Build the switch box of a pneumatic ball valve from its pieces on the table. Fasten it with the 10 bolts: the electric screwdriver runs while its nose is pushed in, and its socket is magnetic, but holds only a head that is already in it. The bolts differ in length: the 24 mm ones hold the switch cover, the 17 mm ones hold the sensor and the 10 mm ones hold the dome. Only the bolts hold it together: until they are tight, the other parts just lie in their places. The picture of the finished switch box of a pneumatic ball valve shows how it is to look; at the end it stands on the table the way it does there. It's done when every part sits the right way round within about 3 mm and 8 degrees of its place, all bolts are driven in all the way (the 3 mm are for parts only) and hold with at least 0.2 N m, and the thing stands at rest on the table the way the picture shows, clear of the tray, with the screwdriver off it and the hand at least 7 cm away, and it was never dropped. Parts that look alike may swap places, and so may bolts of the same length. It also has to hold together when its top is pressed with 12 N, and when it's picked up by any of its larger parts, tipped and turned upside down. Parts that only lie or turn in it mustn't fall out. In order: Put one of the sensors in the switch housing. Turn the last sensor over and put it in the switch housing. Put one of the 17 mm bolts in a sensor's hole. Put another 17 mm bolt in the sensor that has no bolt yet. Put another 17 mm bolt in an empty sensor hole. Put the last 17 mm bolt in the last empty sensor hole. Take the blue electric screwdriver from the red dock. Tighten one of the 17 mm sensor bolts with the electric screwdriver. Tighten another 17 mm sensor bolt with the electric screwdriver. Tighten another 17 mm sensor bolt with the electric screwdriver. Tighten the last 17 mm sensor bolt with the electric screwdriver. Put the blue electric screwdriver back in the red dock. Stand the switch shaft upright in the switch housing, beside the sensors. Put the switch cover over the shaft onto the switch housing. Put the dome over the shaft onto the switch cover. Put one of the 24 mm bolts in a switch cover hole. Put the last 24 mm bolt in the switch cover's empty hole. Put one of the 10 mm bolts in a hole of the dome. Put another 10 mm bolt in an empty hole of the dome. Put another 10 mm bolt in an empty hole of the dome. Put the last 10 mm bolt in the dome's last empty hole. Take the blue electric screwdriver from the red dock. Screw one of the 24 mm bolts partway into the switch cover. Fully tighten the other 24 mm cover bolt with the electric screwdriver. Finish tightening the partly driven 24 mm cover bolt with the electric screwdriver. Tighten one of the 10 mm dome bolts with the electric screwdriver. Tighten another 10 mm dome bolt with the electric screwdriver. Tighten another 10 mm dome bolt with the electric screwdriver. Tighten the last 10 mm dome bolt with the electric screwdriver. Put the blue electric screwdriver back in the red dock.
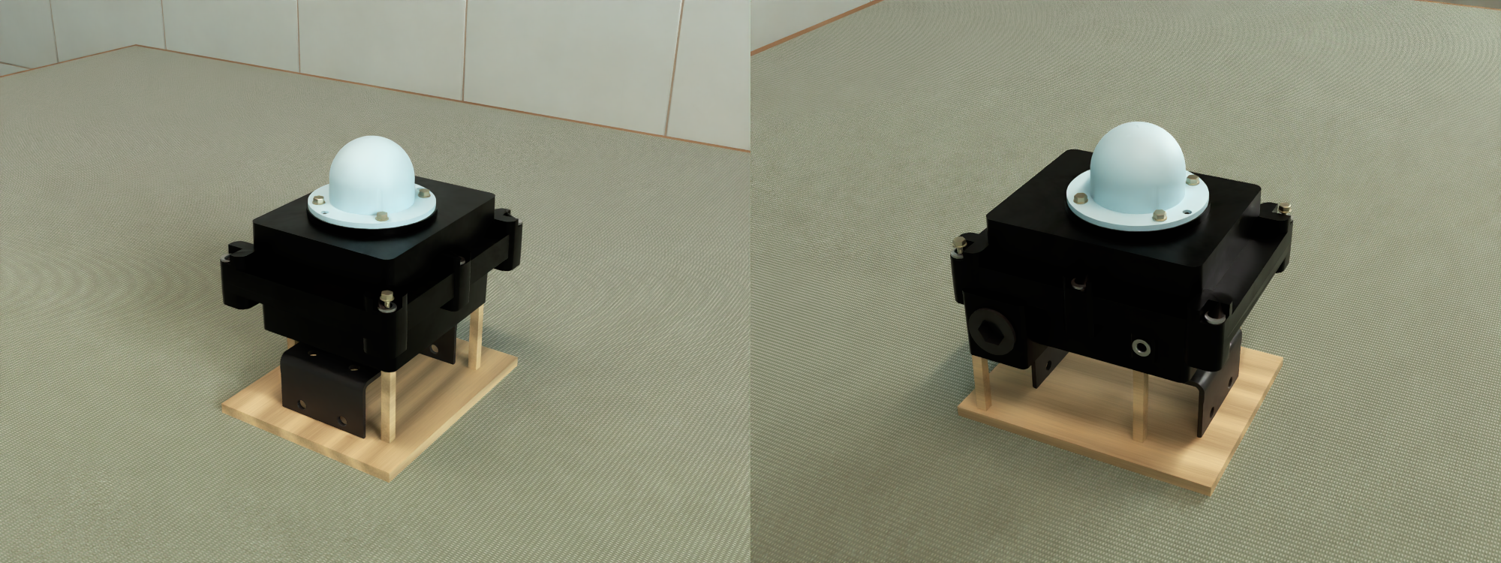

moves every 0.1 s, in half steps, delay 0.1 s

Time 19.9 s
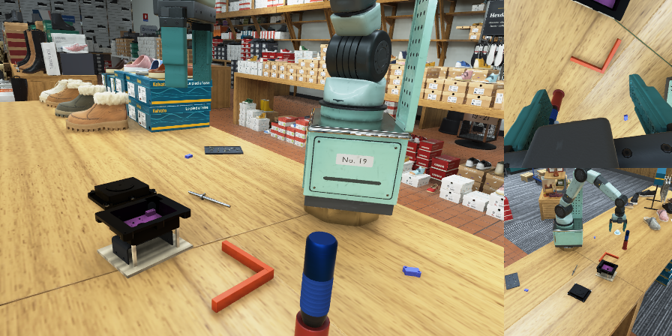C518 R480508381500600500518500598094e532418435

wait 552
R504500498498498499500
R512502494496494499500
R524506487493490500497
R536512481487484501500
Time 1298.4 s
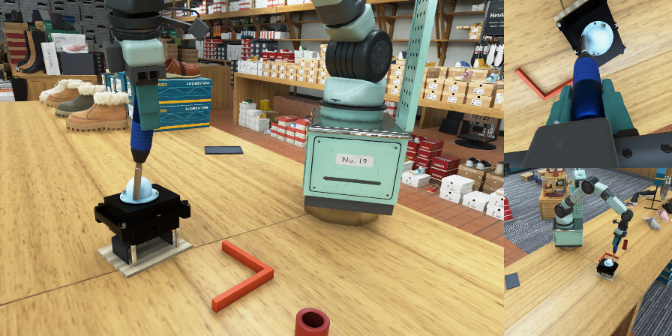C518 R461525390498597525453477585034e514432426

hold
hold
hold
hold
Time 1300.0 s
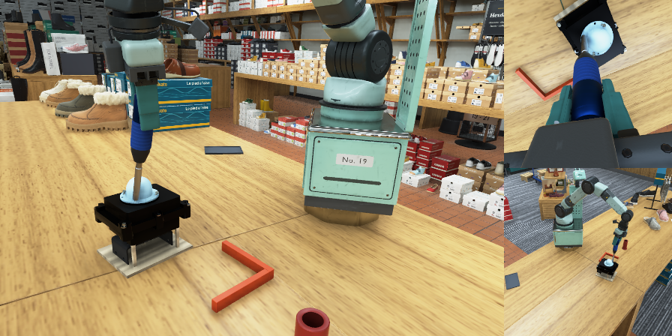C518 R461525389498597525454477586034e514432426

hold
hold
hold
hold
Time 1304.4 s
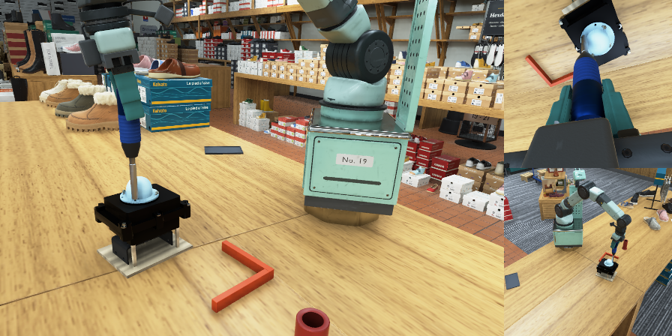C518 R453524395517598510451499587034e504436435

R499500502
hold
hold
hold
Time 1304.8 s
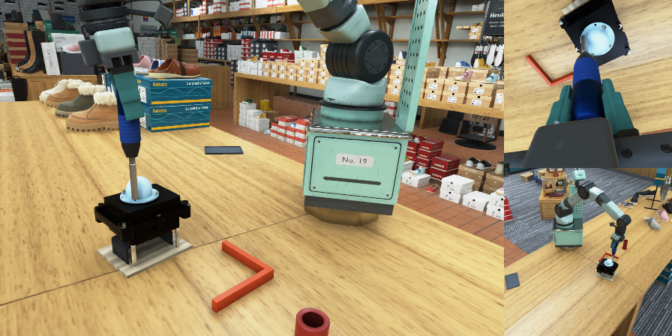C518 R453524395517598510451500587034e504436435

hold
R501500498
hold
hold
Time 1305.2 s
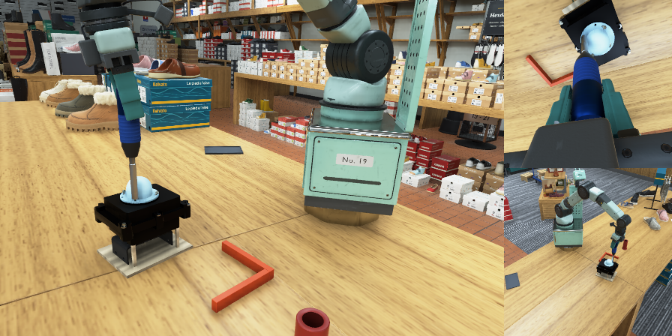C518 R453524395517598510451500587034e504436435

R500502500
hold
hold
hold
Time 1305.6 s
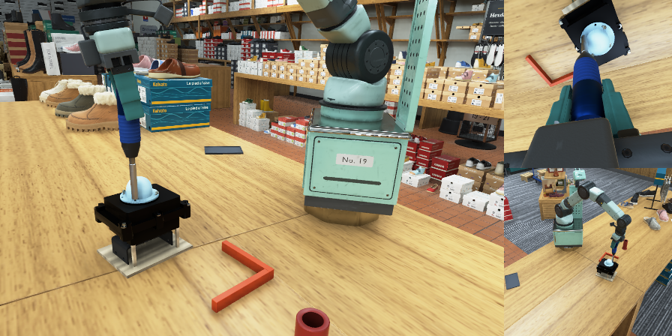C518 R453524395517598510451500587034e504436435

hold
hold
hold
hold
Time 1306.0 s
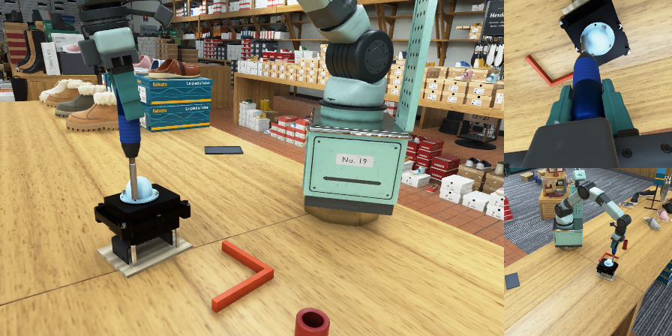C518 R453524395517598510451500587034e504436435

hold
hold
hold
hold
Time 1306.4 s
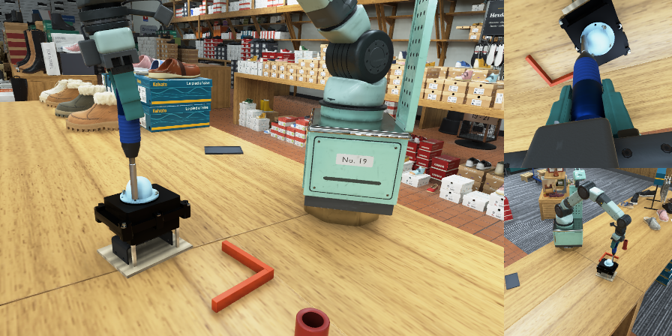C518 R453524395517598510451500587034e504436435

hold
hold
hold
hold
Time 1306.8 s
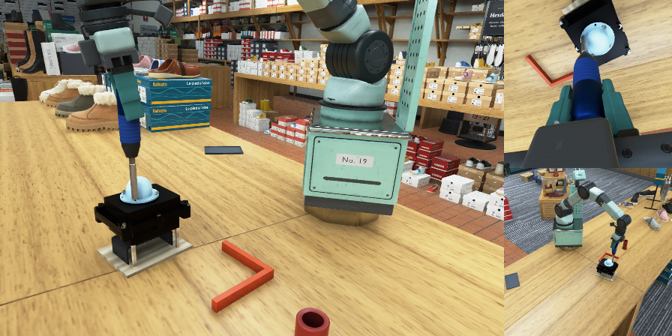C518 R453524395517598510451500587034e504436435

hold
hold
hold
hold
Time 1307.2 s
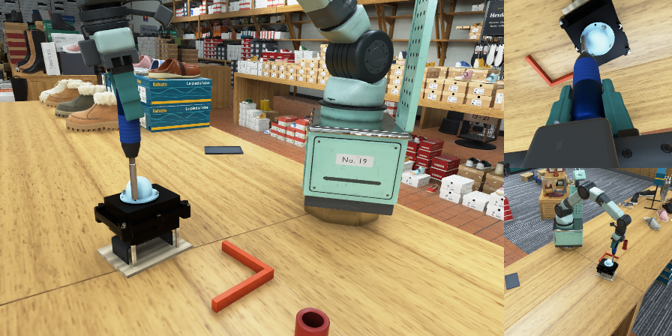C518 R453524395517598510451500587034e504436435

hold
hold
hold
hold
hold
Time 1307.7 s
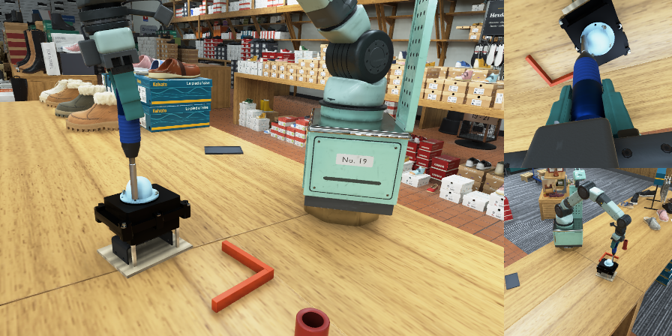C518 R453524395517598510451500587034e504436435

hold
hold
hold
hold
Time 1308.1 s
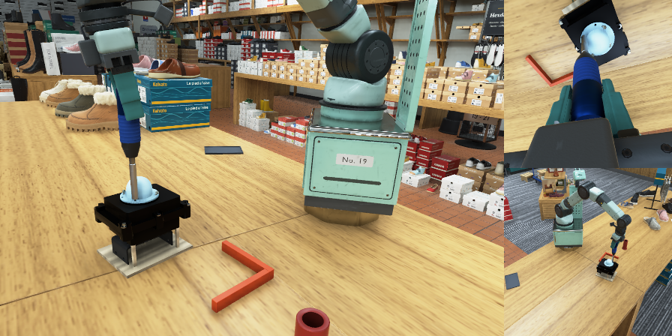C518 R453524395517598510451500587034e504436435

hold
hold
hold
hold
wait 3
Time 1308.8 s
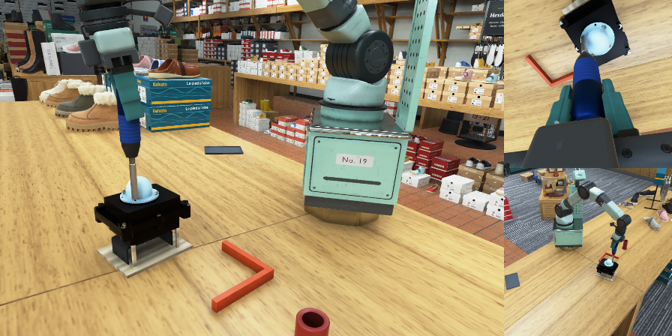C518 R453524395517598510451500587034e504436435

hold
hold
hold
hold
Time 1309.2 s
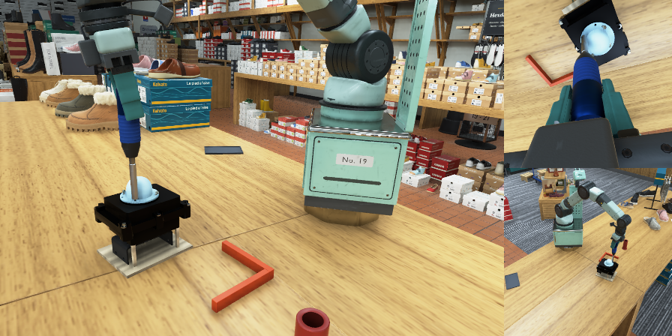C518 R453524395517598510451500587034e504436435

hold
hold
R500504500
hold
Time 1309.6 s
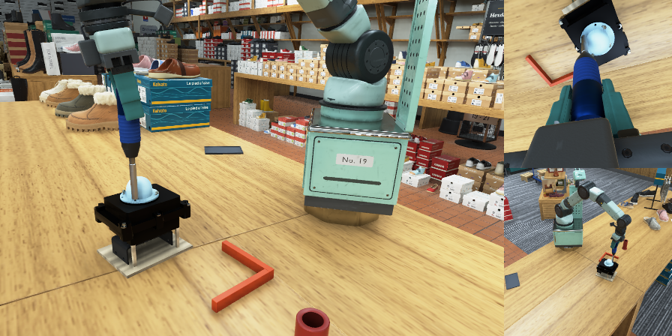C518 R453524395517598510451500587034e504436435

R500506500
hold
R500506500
hold
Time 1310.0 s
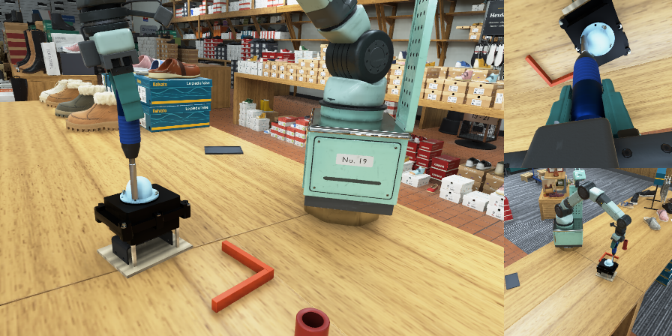C518 R453524395517598510451500587034e504437435

hold
R502506501
hold
hold
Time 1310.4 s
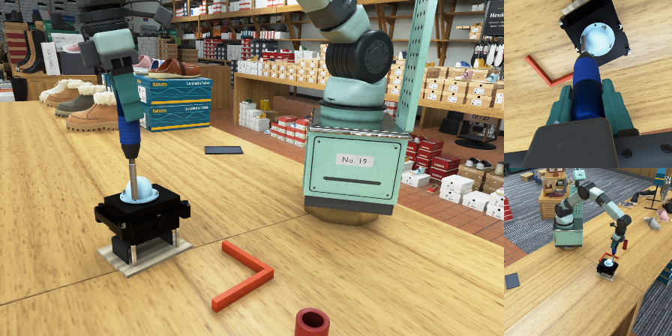C518 R453524395517598510451500587034e504437435

R500506500
hold
hold
hold
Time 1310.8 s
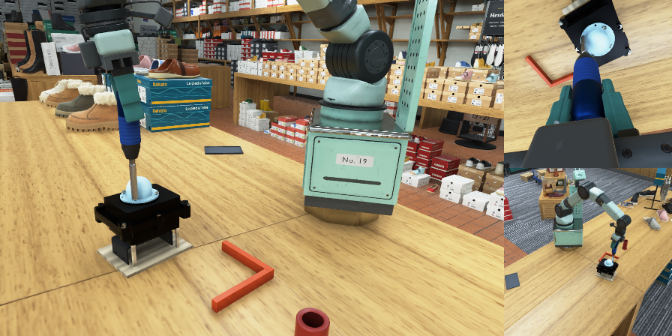C518 R453525395517598510451500587034e504436435

hold
R500506500
hold
hold
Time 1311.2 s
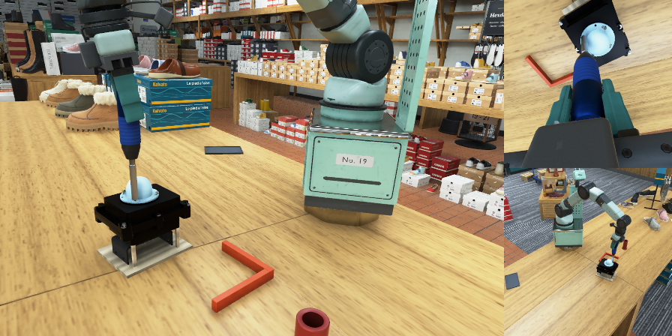C518 R453525395517598510451500587034e504437435

R503506500
hold
R500506500
R500506500
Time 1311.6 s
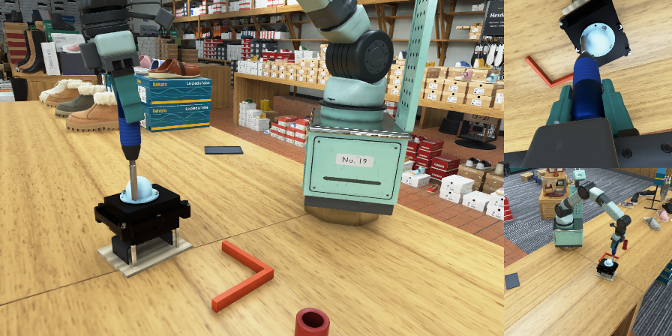C518 R453525395517598510451499587034e504436435

hold
hold
R500506500
hold
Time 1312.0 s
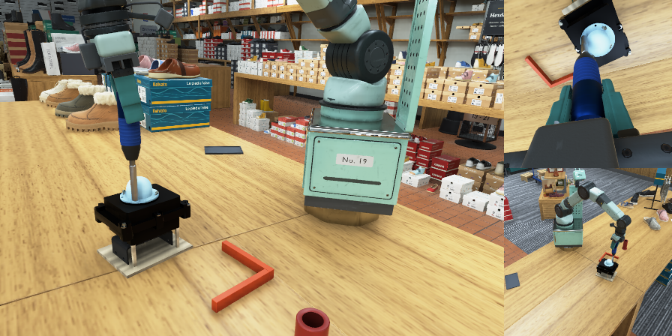C518 R453525395517598510451500587034e504437435

hold
R500506500
hold
R500506500
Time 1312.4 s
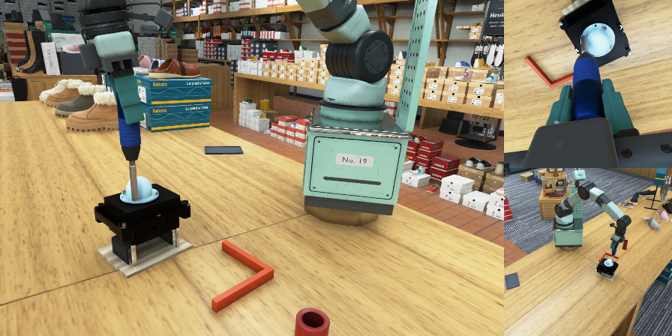C518 R453525395517598510451500587034e503437435

hold
R502506501
hold
R500506500
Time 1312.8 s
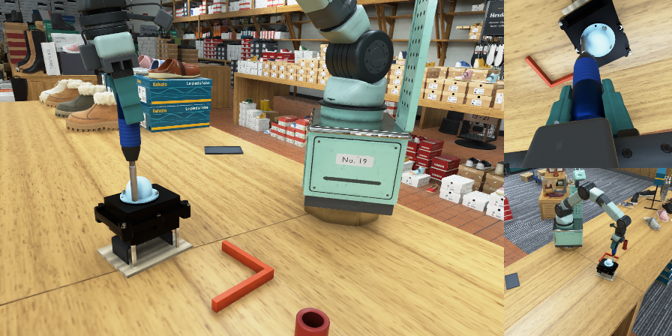C518 R453525395517598510451500587034e503437435

hold
hold
hold
hold
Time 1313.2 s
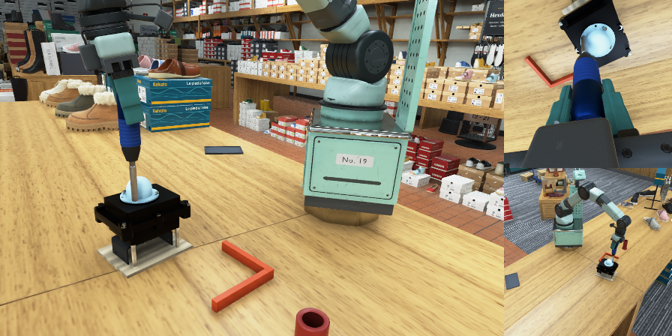C518 R453526395517598510451500587034e503437435

hold
R500504500
R500500500
R500496500
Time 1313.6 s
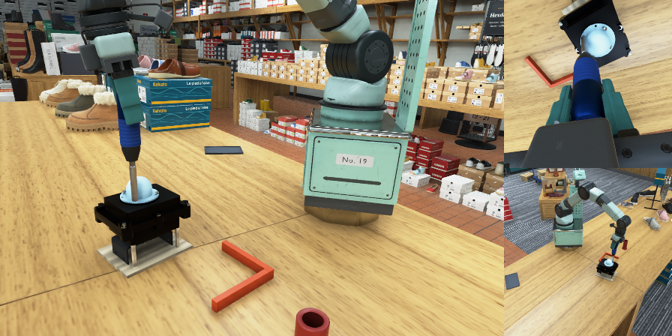C518 R453526395517598510451500587034e503437435

hold
hold
hold
hold
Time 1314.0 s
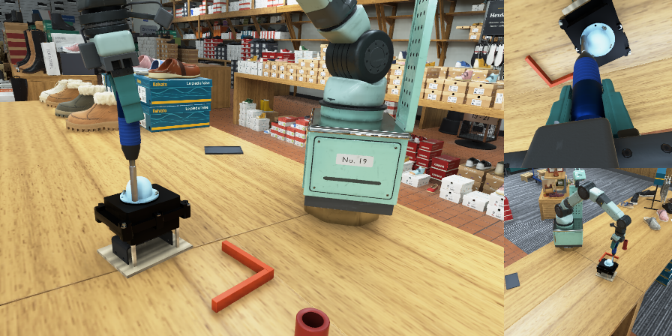C518 R453525395517598510451500587034e503437435

hold
hold
hold
hold
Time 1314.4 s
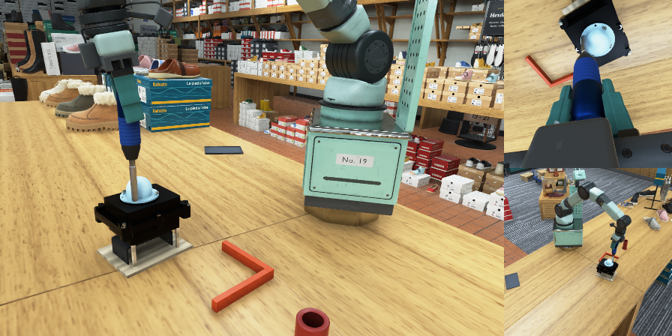C518 R453525395517598510451500587034e503437435

hold
hold
hold
hold
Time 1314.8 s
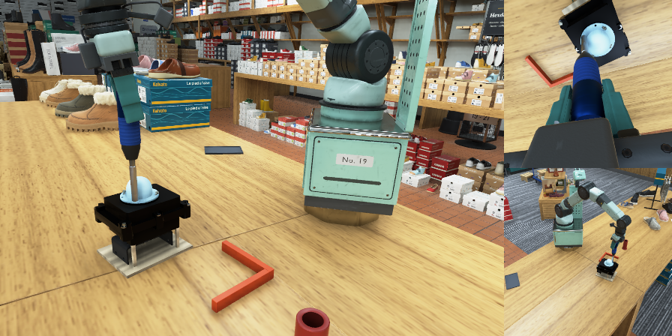C518 R453525395517598510451500587034e503437435

hold
hold
hold
hold
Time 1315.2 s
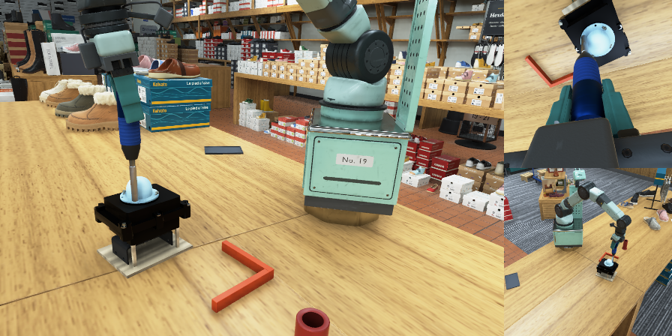C518 R453525395517598510451500587034e503437435

hold
hold
hold
hold
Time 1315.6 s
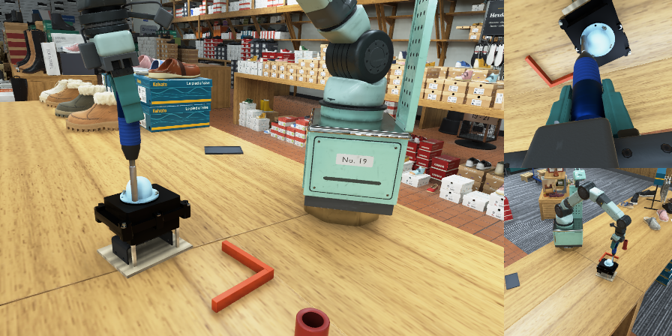C518 R453525395517598510451500587034e503437435

hold
hold
hold
hold
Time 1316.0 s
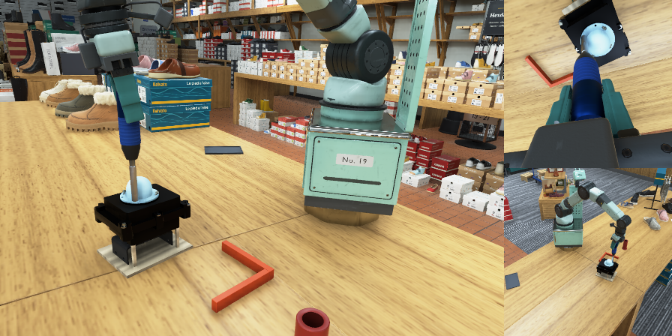C518 R453525395517598510451500587034e503437435

hold
hold
hold
hold
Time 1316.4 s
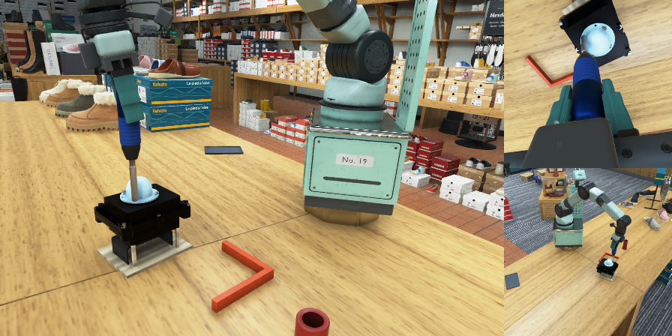C518 R453525395517598510451500587034e503437435

hold
hold
hold
hold
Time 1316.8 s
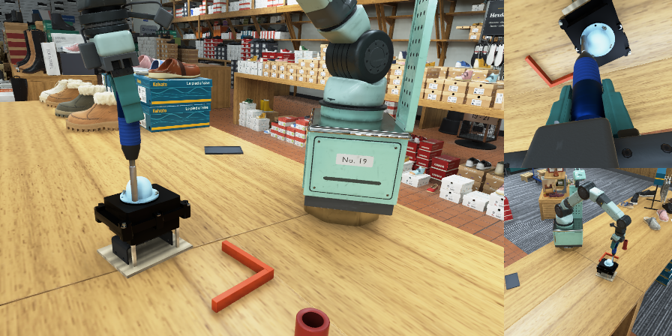C518 R453525395517598510451500587034e503437435

hold
hold
hold
hold
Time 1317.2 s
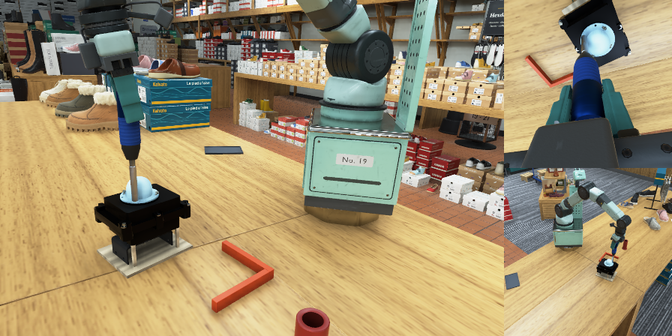C518 R453525395517598510451500587034e503437435

hold
hold
hold
hold
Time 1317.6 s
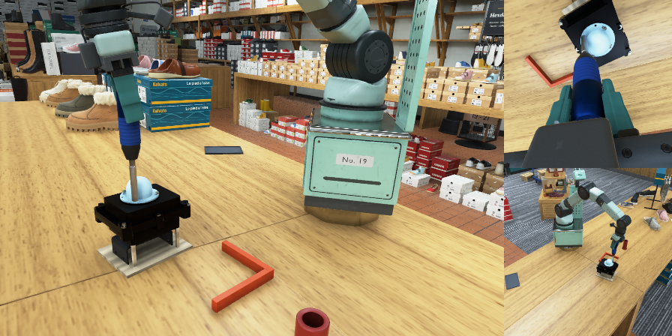C518 R453525395517598510451500587034e503437435

hold
hold
hold
hold
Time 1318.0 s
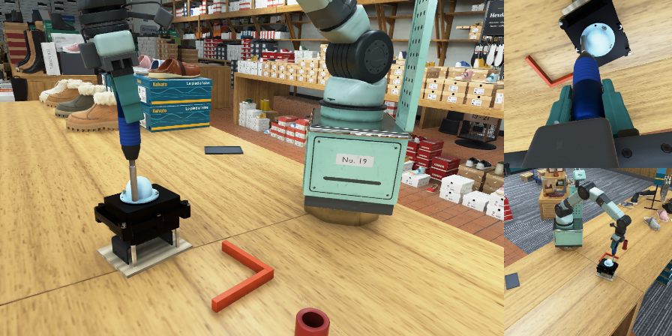C518 R453525395517598510451500587034e503437435

hold
hold
hold
hold
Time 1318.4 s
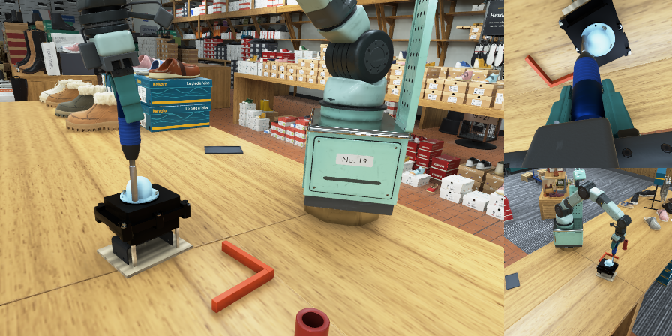C518 R453525395517598510451500587034e503437435

hold
hold
hold
hold
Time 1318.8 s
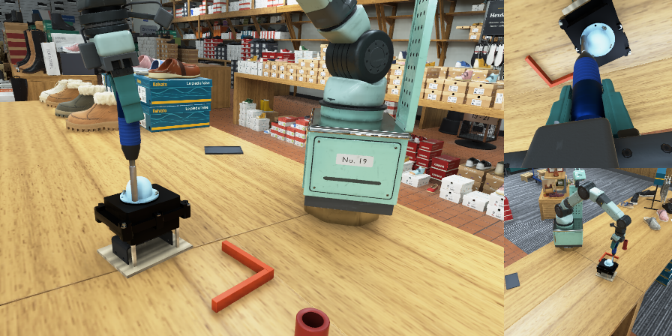C518 R453525395517598510451500587034e503437435

hold
hold
hold
hold
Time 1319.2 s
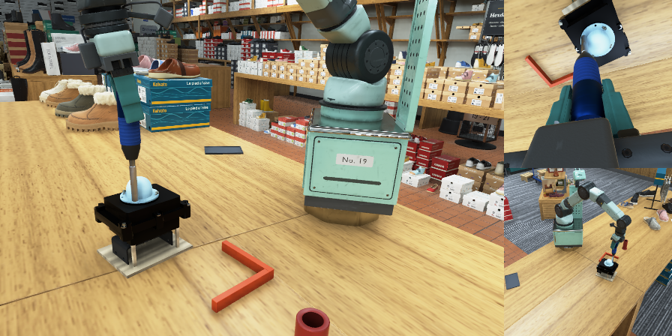C518 R453525395517598510451500587034e503437435

hold
hold
hold
hold
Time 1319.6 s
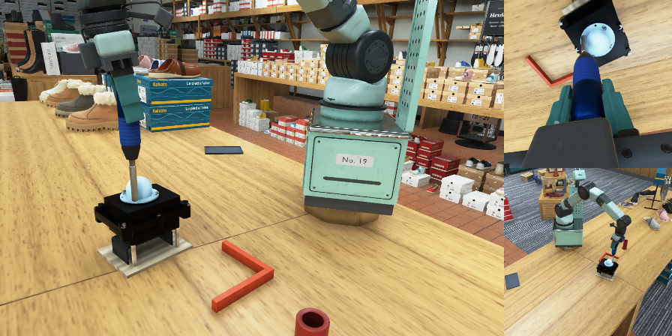C518 R453525395517598510451500587034e503437435

hold
hold
hold
hold
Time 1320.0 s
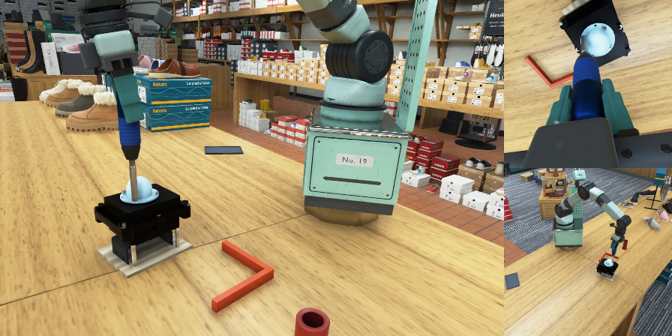C518 R453525395517598510451500587034e503437435

hold
hold
hold
hold
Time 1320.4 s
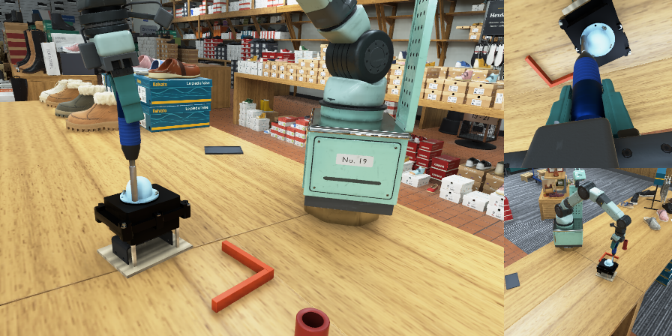C518 R453525395517598510451500587034e503437435

hold
hold
hold
hold
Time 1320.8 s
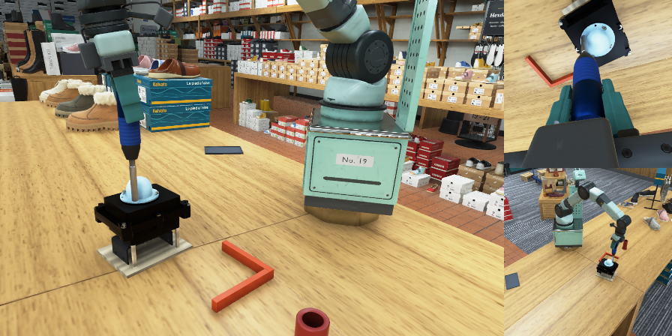C518 R453525395517598510451500587034e503437435

hold
hold
hold
hold
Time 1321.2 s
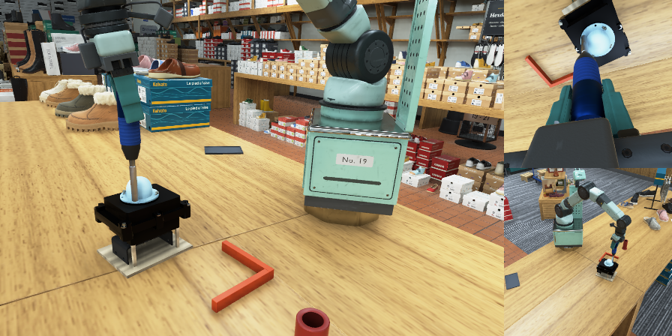C518 R453525395517598510451500587034e503437435

hold
hold
hold
hold
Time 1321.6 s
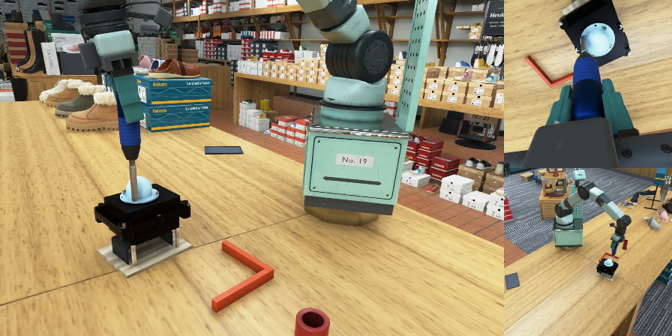C518 R453525395517598510451500587034e503437435

hold
hold
hold
hold
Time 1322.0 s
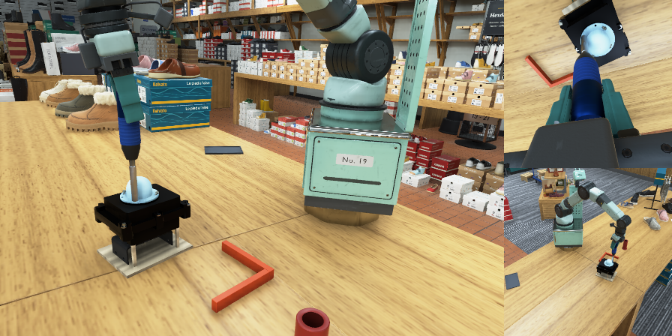C518 R453525395517598510451500587034e503437435

hold
hold
hold
hold
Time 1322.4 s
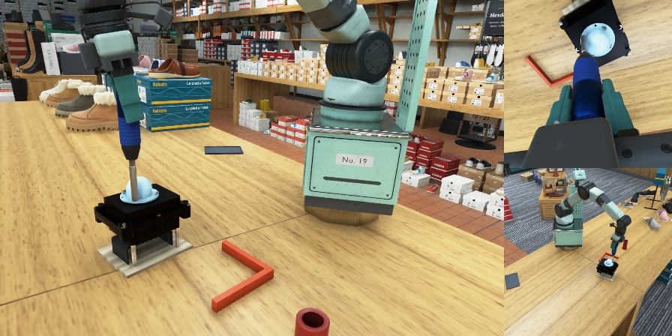C518 R453525395517598510451500587034e503437435

hold
hold
hold
hold
